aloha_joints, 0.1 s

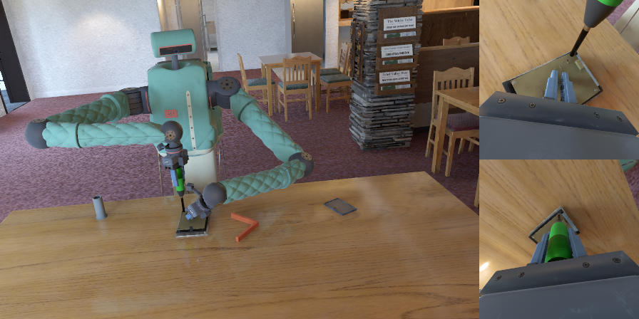R joints 93 31 -94 122 -90 86 31, 596 10 168, 0 0 -100, -87 50 0, 35. L joints 51 36 -61 101 108 -89 103, 657 43 40, -52 -54 -67, -72 70 0, 8. Torso joints 605. Base. Camera 2022 223 828, -92 2 -38, 6 100 -8
[0.898, 0.631, -1.056, 1.755, 1.878, -1.548, 1.796, 0.07, 1.615, 0.542, -1.645, 2.123, -1.578, 1.505, 0.533, 0.32, 0.605, 0.000, 0.000, 0.000]

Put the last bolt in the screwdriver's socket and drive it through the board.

[0.898, 0.631, -1.057, 1.755, 1.876, -1.547, 1.796, 0.08, 1.616, 0.540, -1.645, 2.123, -1.576, 1.508, 0.534, 0.00, 0.605, 0.000, 0.000, 0.000]
